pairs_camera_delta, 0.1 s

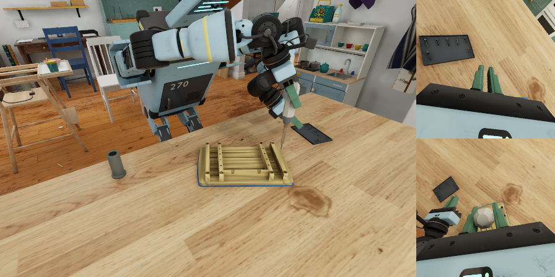R 244 -107 615, 51 74 43, -9 54 -83, 30. L 339 -53 818, 73 67 13, -19 38 -90, 10. Base. Camera 506, -1 -84 -55

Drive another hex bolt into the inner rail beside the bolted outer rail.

R: position x=-24 y=+29 z=-24 rotation rx=+0.0 ry=-0.1 rz=+0.1 grip=-30 | L: position x=+16 y=+3 z=+8 rotation rx=+1.4 ry=-7.4 rz=+4.8 grip=+1
